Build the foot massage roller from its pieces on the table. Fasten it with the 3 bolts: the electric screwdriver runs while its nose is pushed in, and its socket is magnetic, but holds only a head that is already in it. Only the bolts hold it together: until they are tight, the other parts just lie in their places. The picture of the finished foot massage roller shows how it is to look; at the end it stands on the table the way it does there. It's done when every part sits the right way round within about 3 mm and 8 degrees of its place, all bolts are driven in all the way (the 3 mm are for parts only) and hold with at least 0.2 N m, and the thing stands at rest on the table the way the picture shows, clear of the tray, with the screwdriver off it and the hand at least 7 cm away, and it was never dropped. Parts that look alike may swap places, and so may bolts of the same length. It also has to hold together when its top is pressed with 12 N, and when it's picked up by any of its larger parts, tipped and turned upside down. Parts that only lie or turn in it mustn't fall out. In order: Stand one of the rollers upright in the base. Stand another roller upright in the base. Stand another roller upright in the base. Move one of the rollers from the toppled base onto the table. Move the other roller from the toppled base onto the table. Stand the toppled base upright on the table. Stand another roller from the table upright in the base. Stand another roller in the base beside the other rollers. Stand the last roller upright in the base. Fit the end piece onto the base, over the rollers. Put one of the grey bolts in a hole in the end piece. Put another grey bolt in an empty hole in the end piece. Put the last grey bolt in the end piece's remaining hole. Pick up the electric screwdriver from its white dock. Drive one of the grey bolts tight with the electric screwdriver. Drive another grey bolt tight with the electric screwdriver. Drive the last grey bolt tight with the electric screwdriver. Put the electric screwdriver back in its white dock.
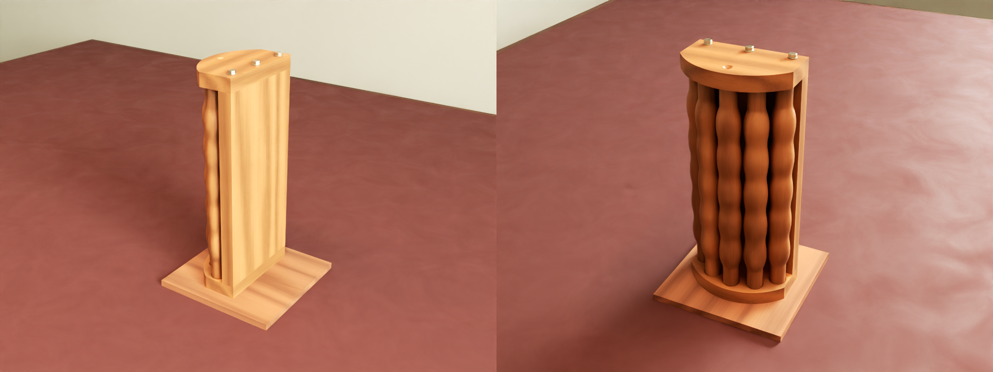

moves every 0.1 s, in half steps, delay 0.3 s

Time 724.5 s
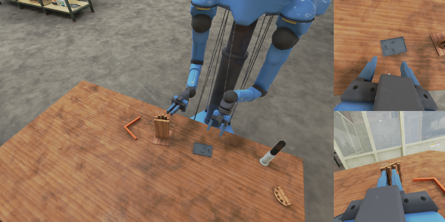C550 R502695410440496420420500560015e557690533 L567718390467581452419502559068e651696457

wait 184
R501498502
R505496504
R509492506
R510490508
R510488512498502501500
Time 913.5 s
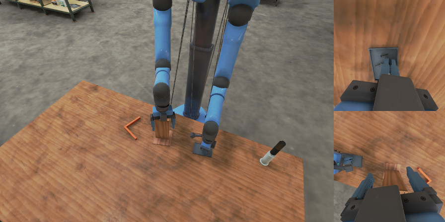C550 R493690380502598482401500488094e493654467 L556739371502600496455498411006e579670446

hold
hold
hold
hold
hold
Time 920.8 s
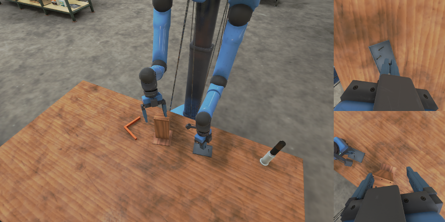C550 R482680391517590460407501462094e486665482 L550726370514598484429499430006e576671450

R469534544494466494500 L458444505476554489500
R480528532498476497500 L458444505474554493500
R488518519499486498500 L458444508473554496500
R495510510499492498500 L454446510473552498500
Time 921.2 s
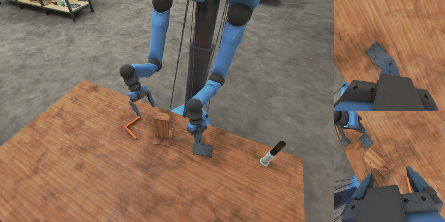C550 R469684406541581458428500430094e478670494 L541712371515591462406501465006e575673457

L453448511472552501500
L452448514472554504500
L450450515471554507500
L450454518471552511500
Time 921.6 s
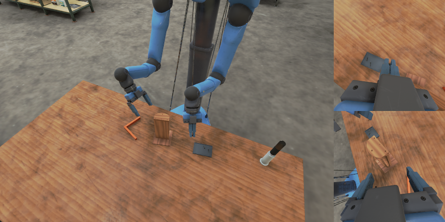C550 R466689410548579462438500422094e476670496 L530699373500581442400503505006e579675465

L448458519473552513500
L449460521473552517500
L447464524472552520500
L444470528475552523500
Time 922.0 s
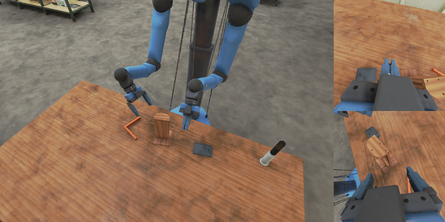C550 R466689410548579463438501421094e476670496 L518687378467565431412506548006e586677474

L443474529477550524500
L440482533479550527500
L436492538482550531500
L438500540485544529500
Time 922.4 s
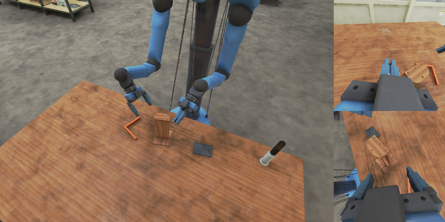C550 R466689410548579463438500421094e476670496 L506679384433545440437508577006e590677479

L439508541488540526500
L444516538492534521500
L454518532495524518500
L467518523498516511500
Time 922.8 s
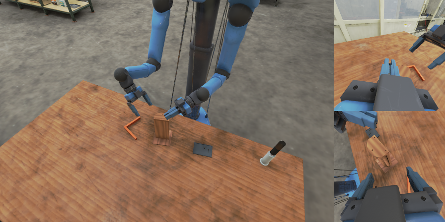C550 R466689410548579463438500422094e476670496 L492678392410523464465510593006e589677477

L481512515499510506500
L489506509
L496502505500502500500
hold
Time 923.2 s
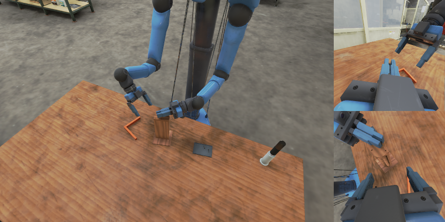C550 R466689410548579463438500422094e476670496 L483682398403512478479510597006e587677474

L500500500
hold
hold
hold
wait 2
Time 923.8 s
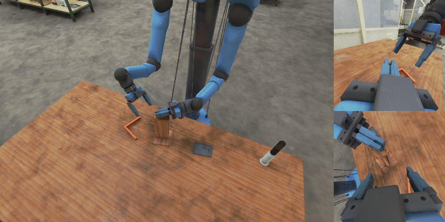C550 R466689410548579463438500422094e476670496 L482683399403512480481510598006e586677474

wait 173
L500500500
L499502498501500502500
L498504497502500503500
L498506494503500505500
L498506494502500506500
L498506497
L498506501
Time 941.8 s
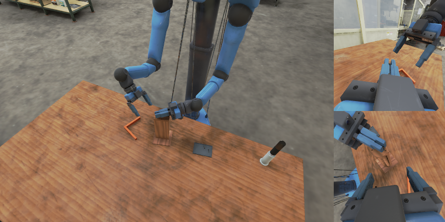C550 R466689410548579463438500422094e476670496 L481684399402510481481508598006e586677473

hold
hold
L500500500
hold
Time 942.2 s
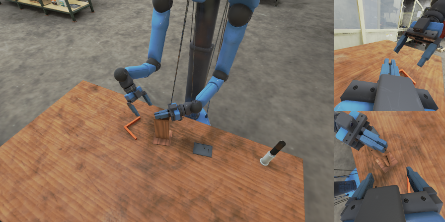C550 R466689410548579463438500422094e476670496 L481685398402508481481508598006e586677472

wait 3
L500500500
L500502500
L500504500
L500506500
L500506500
hold
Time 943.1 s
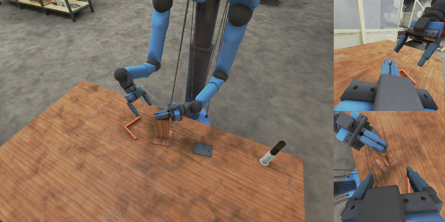C550 R466689410548579463438500422094e476670496 L481686398402508481481508598006e585677472

hold
hold
hold
L501502502502500499506
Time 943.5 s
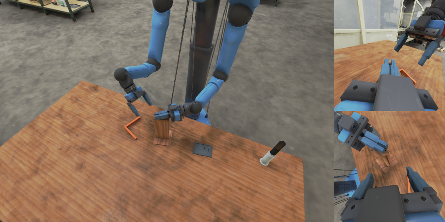C550 R466689410548579463438500422094e476670496 L481687398402508481481508598006e585677472

hold
L500500500500500500514
L500500500500500500504
hold
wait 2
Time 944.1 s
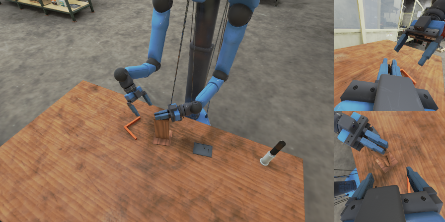C550 R466689410548579463438500422094e476670496 L481687398402508481481508598020e585677472

hold
hold
hold
L500498500
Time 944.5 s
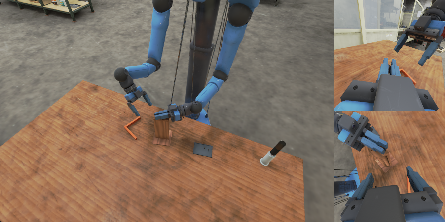C550 R466689410548579463438500422094e476670496 L481687398402508481481508598010e585677472

L503492501
L508484502499500498505
L512478504
L512476504
L508484502
L503494501501500502497
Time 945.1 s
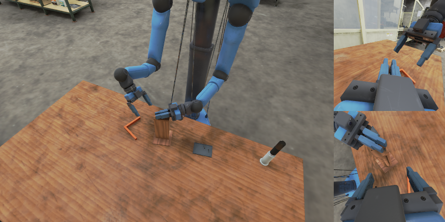C550 R466689410548579463438501422094e476670496 L482684398402509480481508598010e586677473

L500498500
hold
L500498500500500500507
hold
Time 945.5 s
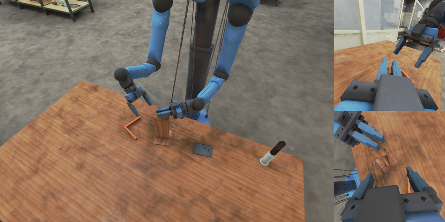C550 R466689410548579463438500422094e476670496 L484682399402508480481508598015e587677474

hold
hold
hold
hold
hold
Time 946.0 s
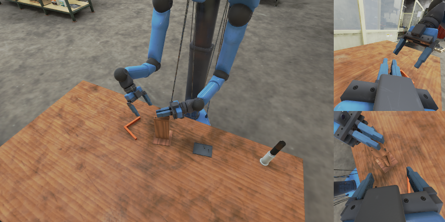C550 R466689410548579463438500422094e476670496 L484681399402508480481508598012e587677474

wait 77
L504498500
L511494495501496497500
L521488489502490492500
L533484481504484488500
L549486473505476482500
L562490467508468476500
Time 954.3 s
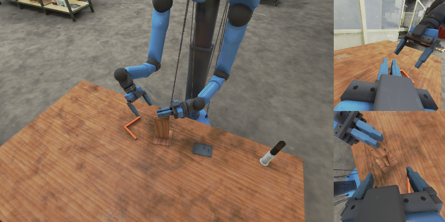C550 R466689410548579463438501422094e476670496 L486680397403511477477507597012e588677475

L573500463514462470500
L580516461520456464500
L582532462524454463500
L582546465527452464500
